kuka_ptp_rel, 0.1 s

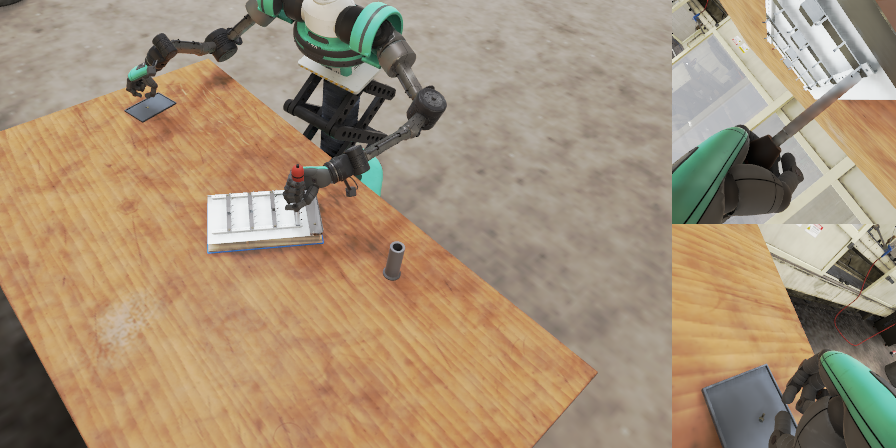R joints 46 33 -15 97 4 -105 58, 593 -376 44, -3 -2 -100, 58 -82 0, 1, tips 17 35 106, 18 59 107, 6 44 74, -10 40 66, -21 39 59. L joints 59 65 -41 80 122 -22 -144, 732 422 164, 96 25 -12, -23 96 16, 0, tips 35 -64 103, 20 -38 67, 5 -36 67, -9 -32 63, -22 -31 61. Torso joints 151. Base. Camera 1405 1048 1115, -55 -39 -74, -63 77 6

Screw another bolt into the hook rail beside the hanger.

R: PTP_REL {A1 -0.03, A2 0.02, A3 0.03, A4 0.08, A5 0.01, A6 -0.03, A7 0.00}
R: GRIP(1.7)
L: PTP_REL {A1 -0.42, A2 0.31, A3 0.31, A4 0.29, A5 0.31, A6 0.02, A7 -0.19}
